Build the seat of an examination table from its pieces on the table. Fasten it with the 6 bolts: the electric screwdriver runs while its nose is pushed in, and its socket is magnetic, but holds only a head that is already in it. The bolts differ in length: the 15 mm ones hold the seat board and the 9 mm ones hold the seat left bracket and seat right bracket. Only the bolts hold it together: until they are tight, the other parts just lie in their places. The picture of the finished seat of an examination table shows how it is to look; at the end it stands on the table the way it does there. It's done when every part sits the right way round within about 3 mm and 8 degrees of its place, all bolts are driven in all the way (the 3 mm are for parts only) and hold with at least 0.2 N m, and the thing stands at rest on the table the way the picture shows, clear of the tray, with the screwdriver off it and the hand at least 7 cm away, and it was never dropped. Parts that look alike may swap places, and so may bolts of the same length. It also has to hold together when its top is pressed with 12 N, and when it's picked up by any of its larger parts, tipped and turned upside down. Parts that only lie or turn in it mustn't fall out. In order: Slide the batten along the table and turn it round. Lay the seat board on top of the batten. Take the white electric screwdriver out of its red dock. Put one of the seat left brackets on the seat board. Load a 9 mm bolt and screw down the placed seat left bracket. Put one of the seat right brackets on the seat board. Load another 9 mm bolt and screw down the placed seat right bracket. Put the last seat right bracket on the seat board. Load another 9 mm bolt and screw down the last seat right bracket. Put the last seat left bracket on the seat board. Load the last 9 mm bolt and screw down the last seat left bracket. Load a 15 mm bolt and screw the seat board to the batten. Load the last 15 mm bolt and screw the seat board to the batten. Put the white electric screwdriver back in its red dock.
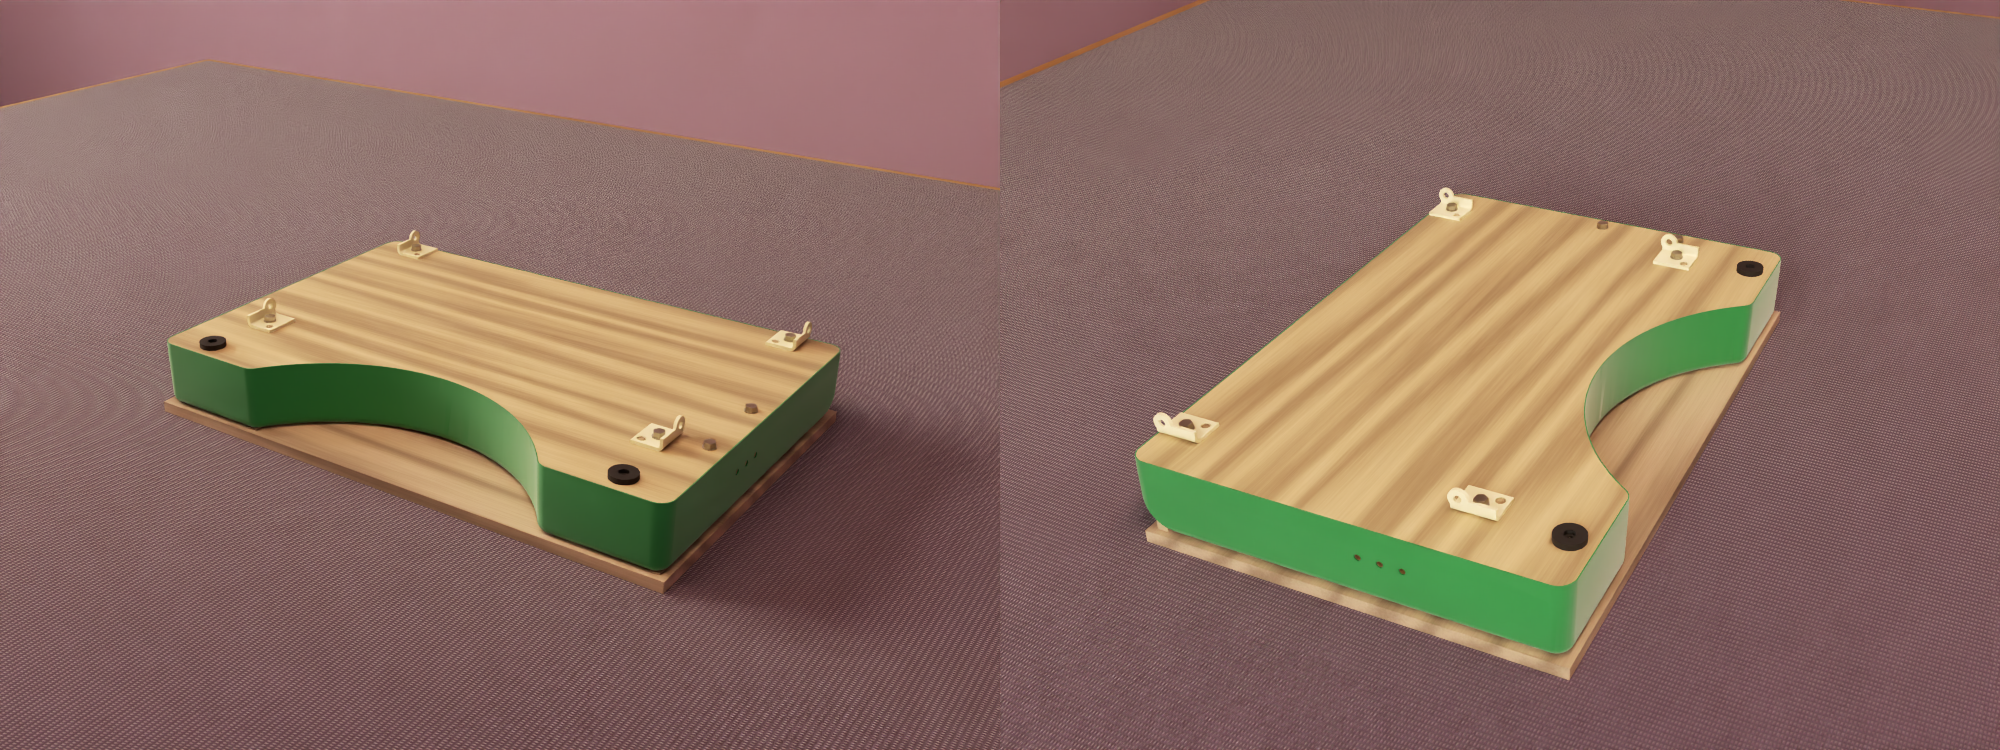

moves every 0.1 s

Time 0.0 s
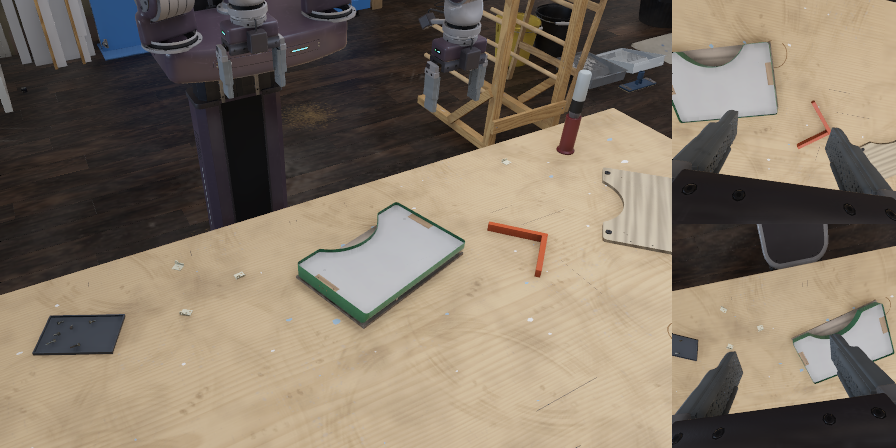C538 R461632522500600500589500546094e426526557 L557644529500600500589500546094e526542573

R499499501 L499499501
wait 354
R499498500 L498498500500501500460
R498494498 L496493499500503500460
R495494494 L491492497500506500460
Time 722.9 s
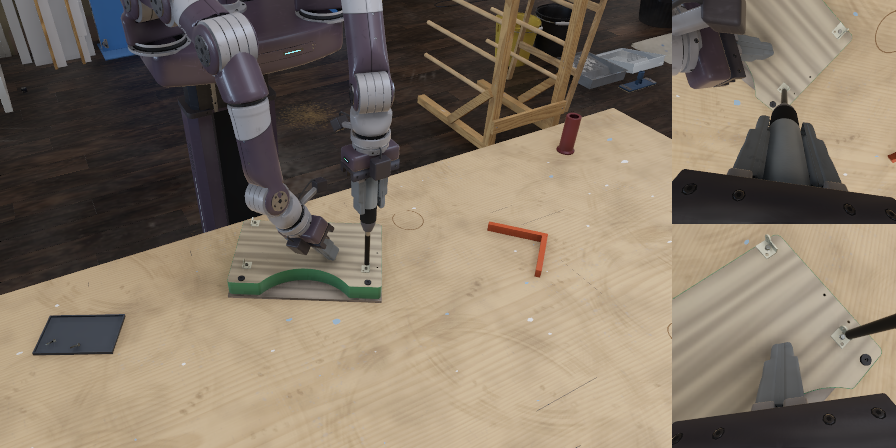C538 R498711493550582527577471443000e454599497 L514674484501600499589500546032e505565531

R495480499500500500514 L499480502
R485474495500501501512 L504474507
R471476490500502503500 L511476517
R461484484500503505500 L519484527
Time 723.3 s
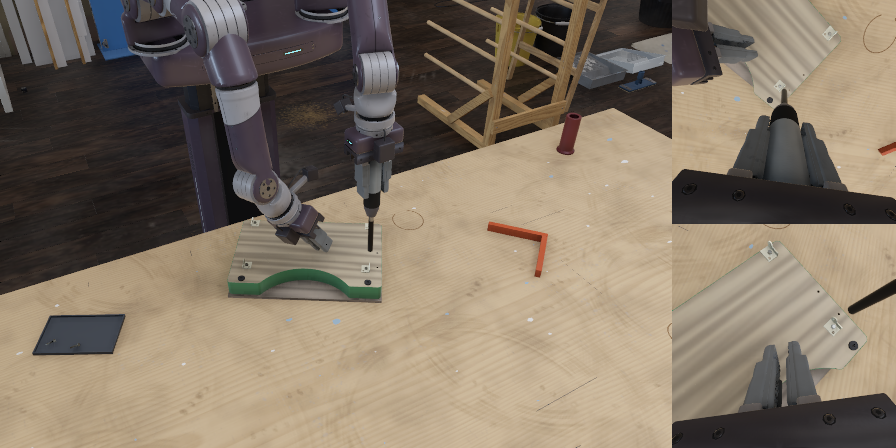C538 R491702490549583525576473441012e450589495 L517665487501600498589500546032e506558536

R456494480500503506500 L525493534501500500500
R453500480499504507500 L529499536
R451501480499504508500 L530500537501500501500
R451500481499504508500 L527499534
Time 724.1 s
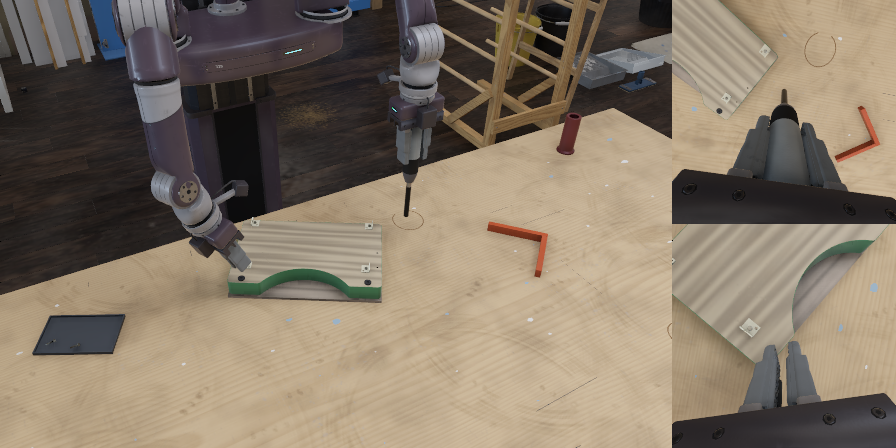C538 R450702473535592518572486433012e425583485 L537664511500600499589501546032e520549547

R451501482499505508500 L505498506501500500500
R452503482498505508500
R451506483498505508500
R450507484498505507500
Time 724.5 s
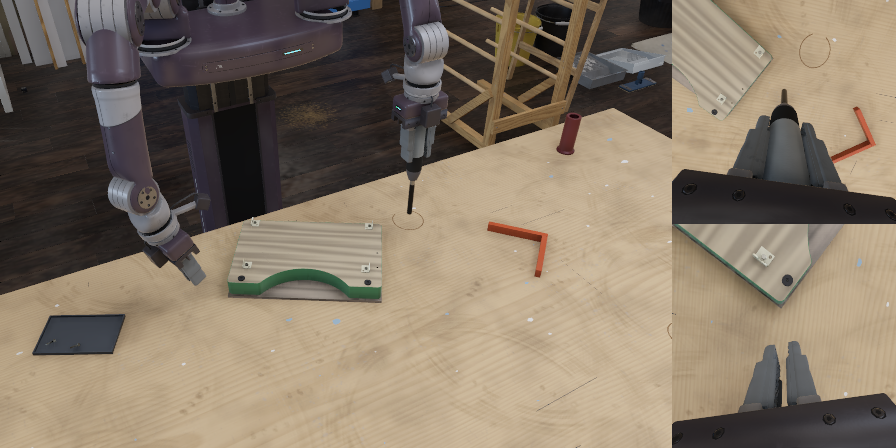C538 R429703466527595514568491428012e412583483 L539664512500600500589500546032e521549548

R448506484498505507500
R448505483498505508500
R449505483497505508500
R451504483497505507500
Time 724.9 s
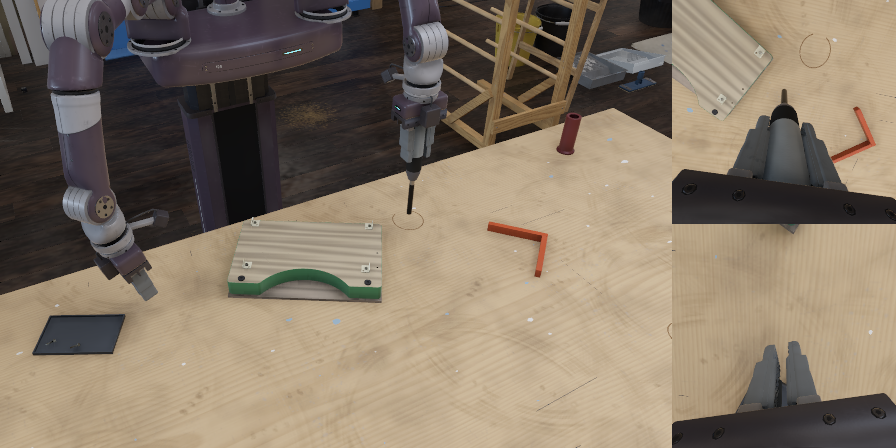C538 R407706458518598509563496423012e400586482 L538664512500600500589500546032e521549548

R452503483497505507500
R450503483497505507500
R449504484497505507500
R448504483497505508500
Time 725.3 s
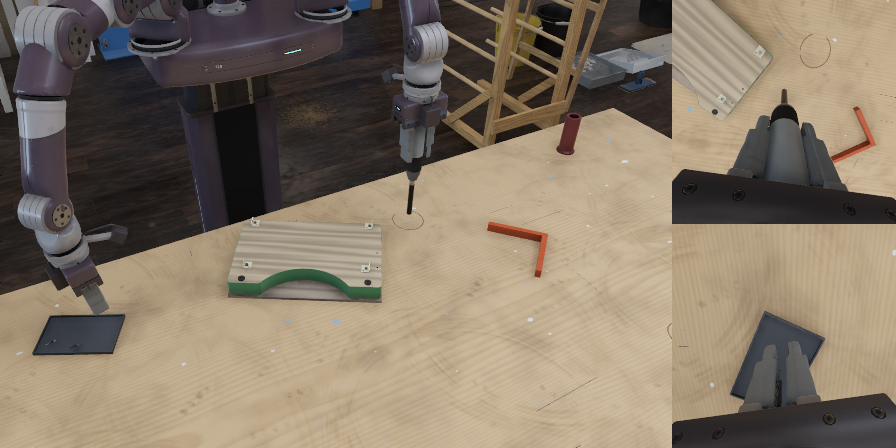C538 R386708451510599505558498418012e389591483 L538664512500600500589500546032e521549548

R448502482497505508500
R453505484497504507500
R461512487497504505500 L501499502
R474517492498503504500
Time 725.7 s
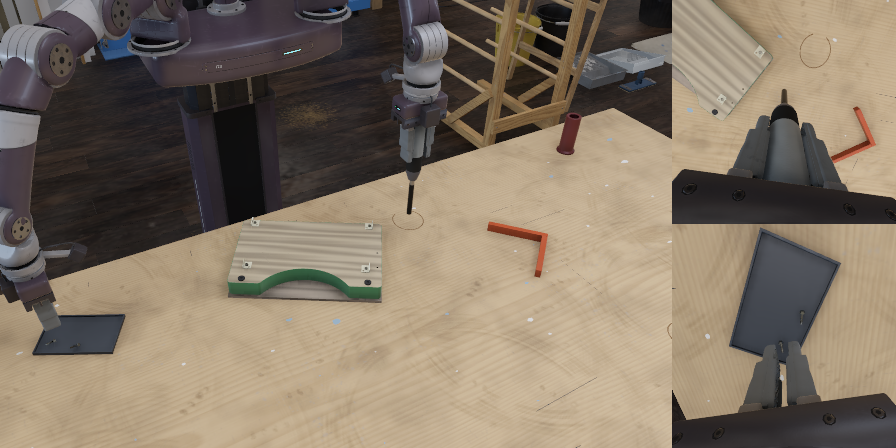C538 R366711444502600501553500415012e380600486 L538664512500600500589500546032e521549548

R489517497
R496514501
R499508502
R500503502
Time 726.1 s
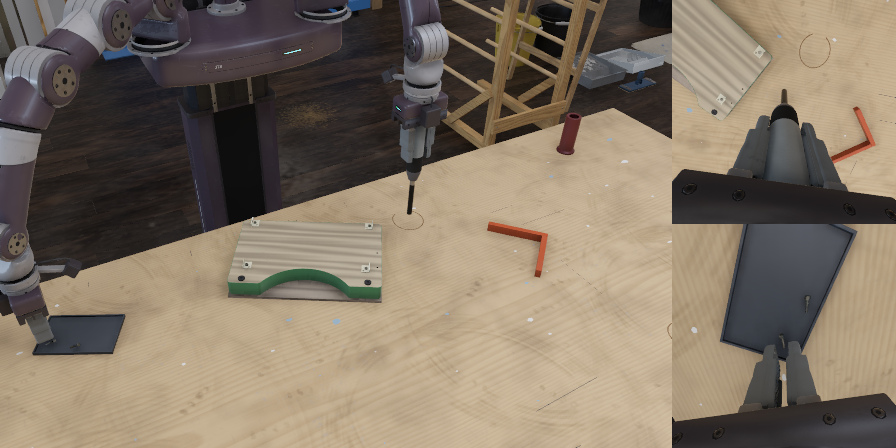C538 R363717443500600501552501414012e380608486 L539664512500600500589500546032e521549548

hold
hold
hold
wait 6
R501499502500500500503
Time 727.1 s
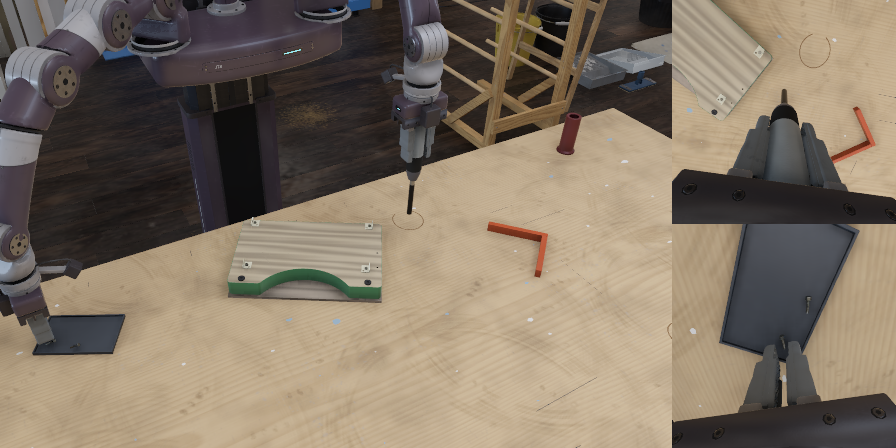C538 R363718444500600500552501414012e380608486 L539664512500600500589500546032e521549547

R505503505500501500500
R511507509500502500497
R512508508
R508507505499501500500
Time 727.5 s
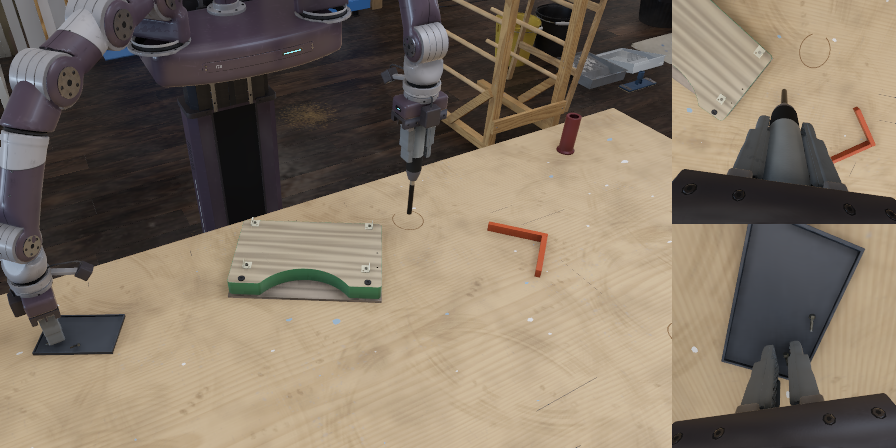C538 R367721446500600500550501413015e381608486 L539664512500600500589500546032e521549547

R504506503
R502504503
R501502502
hold
